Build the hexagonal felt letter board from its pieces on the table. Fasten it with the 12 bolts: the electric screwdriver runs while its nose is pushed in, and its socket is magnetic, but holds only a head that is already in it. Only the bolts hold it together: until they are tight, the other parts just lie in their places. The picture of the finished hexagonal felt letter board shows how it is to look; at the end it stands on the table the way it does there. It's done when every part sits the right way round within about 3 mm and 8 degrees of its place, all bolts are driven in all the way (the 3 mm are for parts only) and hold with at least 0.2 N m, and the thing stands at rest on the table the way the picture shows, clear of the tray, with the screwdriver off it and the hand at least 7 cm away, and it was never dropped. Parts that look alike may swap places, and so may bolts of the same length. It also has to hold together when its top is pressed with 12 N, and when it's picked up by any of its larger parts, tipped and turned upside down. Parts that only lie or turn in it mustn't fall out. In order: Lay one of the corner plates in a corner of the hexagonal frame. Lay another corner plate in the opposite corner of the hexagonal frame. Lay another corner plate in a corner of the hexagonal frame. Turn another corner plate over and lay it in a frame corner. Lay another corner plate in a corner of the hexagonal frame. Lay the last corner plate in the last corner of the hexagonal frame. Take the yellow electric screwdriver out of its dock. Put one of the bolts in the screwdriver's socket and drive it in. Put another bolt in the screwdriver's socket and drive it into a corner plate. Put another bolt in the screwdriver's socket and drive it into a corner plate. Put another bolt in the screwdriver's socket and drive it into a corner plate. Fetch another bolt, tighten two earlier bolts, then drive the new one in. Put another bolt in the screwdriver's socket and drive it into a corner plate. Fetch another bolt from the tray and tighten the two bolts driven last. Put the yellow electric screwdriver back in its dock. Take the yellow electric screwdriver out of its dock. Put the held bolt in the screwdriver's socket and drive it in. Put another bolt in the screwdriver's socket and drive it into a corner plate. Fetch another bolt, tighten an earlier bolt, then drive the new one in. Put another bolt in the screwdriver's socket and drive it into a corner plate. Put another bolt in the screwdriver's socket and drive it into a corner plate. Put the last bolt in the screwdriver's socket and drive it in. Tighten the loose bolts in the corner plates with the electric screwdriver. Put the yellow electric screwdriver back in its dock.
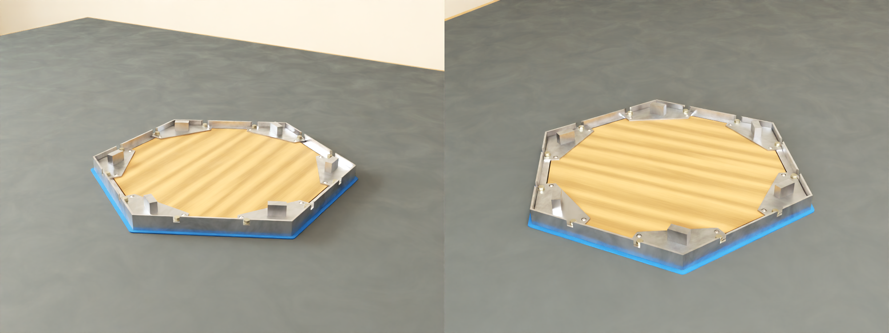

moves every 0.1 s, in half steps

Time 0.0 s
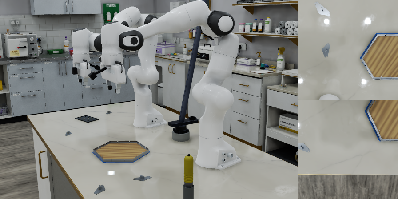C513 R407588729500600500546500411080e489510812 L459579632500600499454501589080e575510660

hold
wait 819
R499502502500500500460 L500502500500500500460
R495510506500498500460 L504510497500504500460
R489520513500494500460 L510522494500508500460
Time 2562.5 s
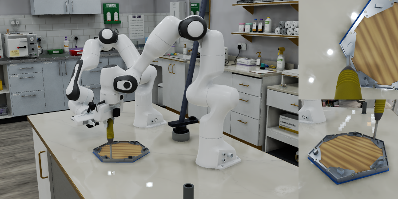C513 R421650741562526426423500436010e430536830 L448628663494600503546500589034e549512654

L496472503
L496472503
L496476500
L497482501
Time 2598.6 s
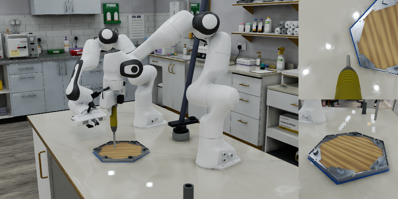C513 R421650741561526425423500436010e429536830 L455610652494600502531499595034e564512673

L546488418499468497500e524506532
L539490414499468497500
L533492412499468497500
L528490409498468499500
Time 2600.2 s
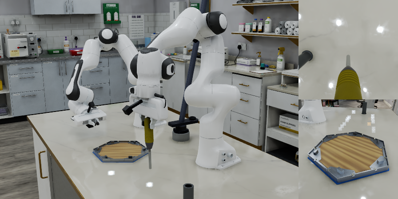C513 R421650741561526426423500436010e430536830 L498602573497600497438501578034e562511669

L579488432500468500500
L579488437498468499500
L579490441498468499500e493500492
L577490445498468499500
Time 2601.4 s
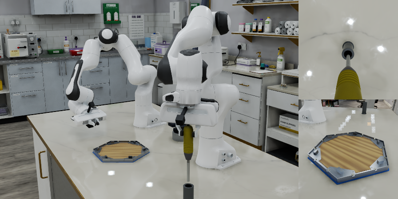C513 R421650741562526426423500436010e429536830 L531602545498600494408501538034e562510656

hold
hold
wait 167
L500502500
L500506500
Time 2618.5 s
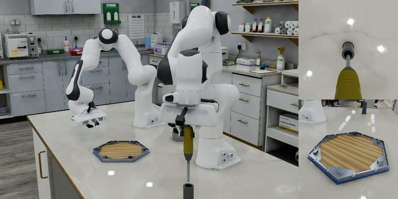C513 R421650741562526426423500436010e429536830 L531602545498600494408501539034e562510656

L500514500
L500524500
L500536500
L501546498
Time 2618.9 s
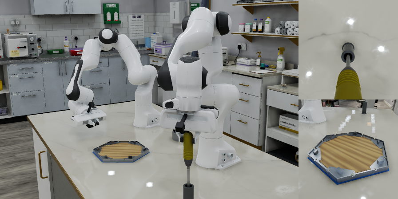C513 R421650741562526426423500436010e430536830 L531609545498600494408501539034e562510653

L501556498
L500558500
L499554502
L499548502
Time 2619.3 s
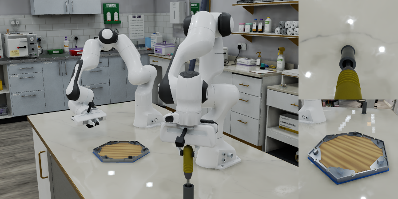C513 R421650741562526426423500436010e430536830 L531621545498600494408501539034e563510646

L500540500
L502532501
L502524501
L500516500
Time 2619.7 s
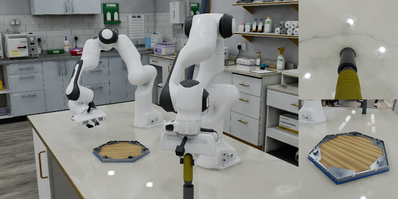C513 R421650741562526426423500436010e430536830 L531628545498600494408500539034e563511640

L500510500
L500506500
L500504500
L498502499
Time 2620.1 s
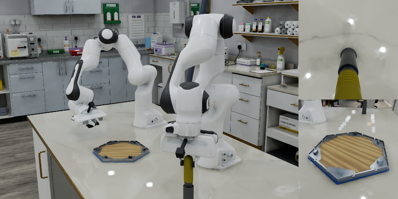C513 R421650741562526426423500436010e430536830 L531630545499600494408501539034e564512638

hold
hold
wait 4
L497502501499500502526
hold
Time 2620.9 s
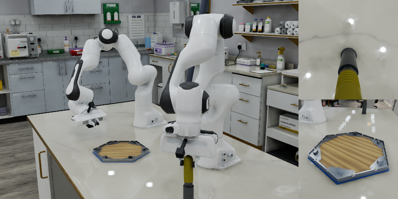C513 R421650741562526426423500436010e430536830 L531630545499600494408501539042e564512638

hold
L500502500
hold
hold
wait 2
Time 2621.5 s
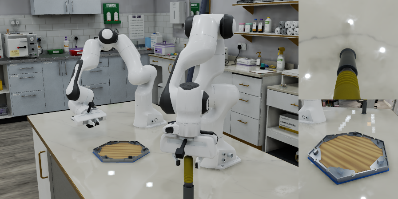C513 R421650741562526426423500436010e430536830 L531630545498600494408501539060e564512638

L500496500
L500492500
L502482501
L501470503
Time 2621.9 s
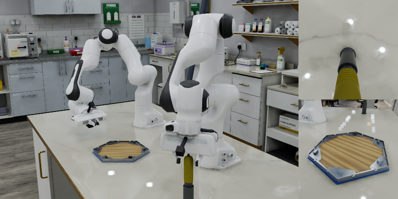C513 R421650741562526426423500436010e430536830 L531627545498600494408501539060e563511640

L499458502
L499450502
L501450503
L501456503e492498534
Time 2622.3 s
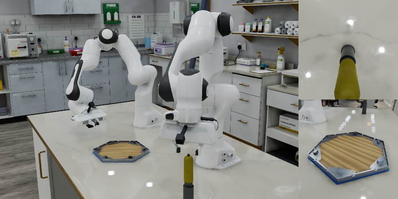C513 R421650741561526426423500436010e430536830 L531617546498600493408501539060e563510648

L501466503
L502476501
L500488500
L500496500
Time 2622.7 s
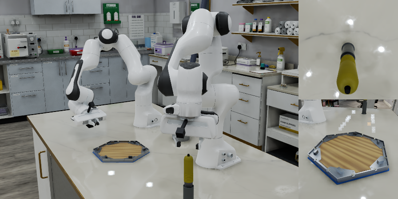C513 R421650741561526426423500436010e430536830 L531613546498600494408501539060e562510652

hold
L500500500
hold
hold
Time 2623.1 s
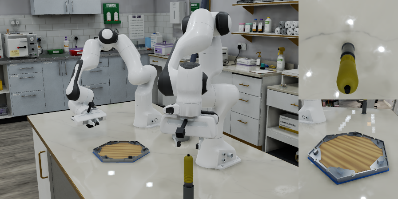C513 R421650741562526426423500436010e430536830 L531613546498600494408501539060e562510652

hold
hold
hold
hold
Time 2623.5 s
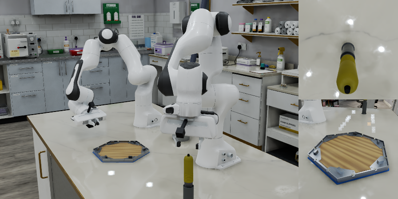C513 R421650741562526426423500436010e430536830 L531613546498600494408501539060e562510652

done
